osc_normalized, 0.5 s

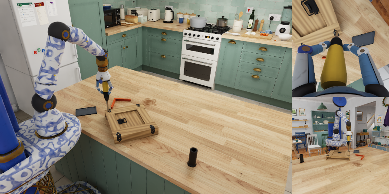R 469 21 209, 0 4 -100, -9 99 4, 27, tips 0 -36 146, 13 6 145, -13 5 146. Base. Camera -382 -933 868, 70 51 -49, 59 -81 0

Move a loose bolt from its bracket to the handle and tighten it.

[0.001, 0.000, 0.051, 0.000, 0.000, 0.000, 0.82, 0.000, 0.000, 0.000, 0.000, 0.000, 0.000, 0.000, 0.000, 0.000, 0.000, 0.000, 0.000]
